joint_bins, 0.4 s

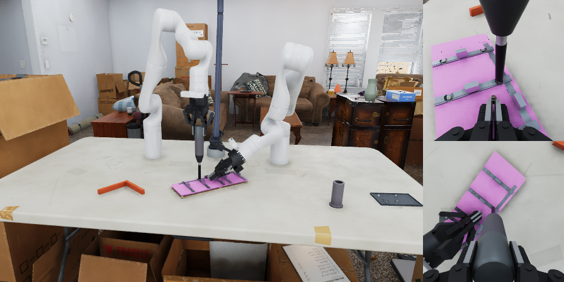R joints 52 23 13 91 -6 67 -53, 388 -23 239, -1 -1 -100, -26 -97 1, 37. L joints 0 56 -17 140 -133 49 -153, 379 36 39, 21 -76 -61, -97 -26 -1, 2. Camera 1583 190 542, -95 -13 -28, -13 99 0

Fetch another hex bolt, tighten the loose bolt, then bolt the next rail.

128 129 128 129 128 126 128 0 128 128 128 128 128 128 128 0
